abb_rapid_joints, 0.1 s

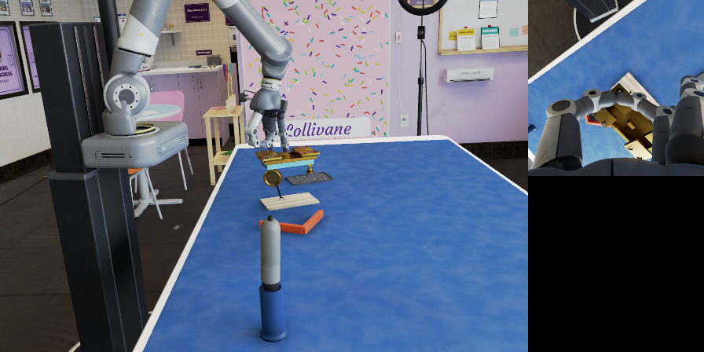R joints -28 17 2 123 -23 64 -55, 381 160 172, -20 -19 -96, 31 92 -25, 0, tips 0 -12 158, 30 111 168, 0 9 159, -30 110 169. Torso joints 734. Base. Camera 780 -1210 504, -26 92 -28, 96 26 -6
MoveAbsJ [-27.8,17.4,2.0,123.3,-23.2,64.4,-54.6], vmax, fine, tool0;
g_MoveTo 0.0;
Set_thumb [0.0,-11.5,158.0];
Set_index [30.3,111.0,168.0];
Set_middle [0.0,9.0,159.3];
Set_ring [-30.3,110.4,168.6];
Set_torso [734.4];
Set_base [0.0,0.0,0.0];

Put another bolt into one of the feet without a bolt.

MoveAbsJ [-27.8,17.7,2.0,123.4,-23.1,64.0,-54.4], vmax, fine, tool0;
Set_thumb [0.0,-10.0,156.8];
Set_index [30.3,111.2,167.3];
Set_middle [0.0,6.8,158.3];
Set_ring [-30.3,114.2,165.6];
